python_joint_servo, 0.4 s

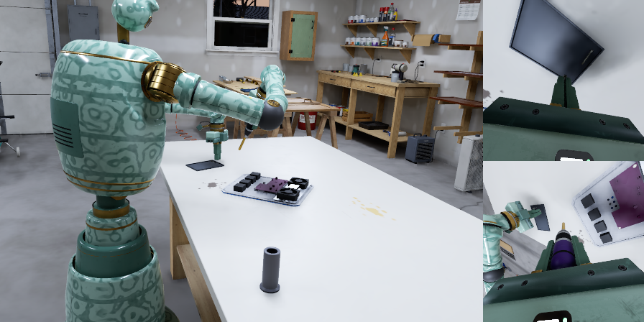R joints 70 52 -50 102 129 -107 -97, 501 -215 247, 4 47 -88, -6 -88 -47, 32. L joints 72 5 -75 56 96 -100 -1, 559 26 45, -3 -8 -100, 98 18 -4, 2. Torso joints 305. Base. Camera -716 -1223 557, 72 63 -28, 66 -75 4
right.servo_j([1.224, 0.902, -0.871, 1.777, 2.250, -1.872, -1.698])
right.gripper.move(0.032)
left.servo_j([1.255, 0.085, -1.303, 0.973, 1.677, -1.738, -0.019])
left.gripper.move(0.002)
torso.move(0.305)
base.move(0.000, 0.000, 0.000)

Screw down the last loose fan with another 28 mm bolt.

right.servo_j([1.224, 0.883, -0.866, 1.775, 2.255, -1.854, -1.690])
right.gripper.move(0.000)
left.servo_j([1.226, 0.115, -1.222, 1.000, 1.789, -1.672, 0.407])
left.gripper.move(0.000)
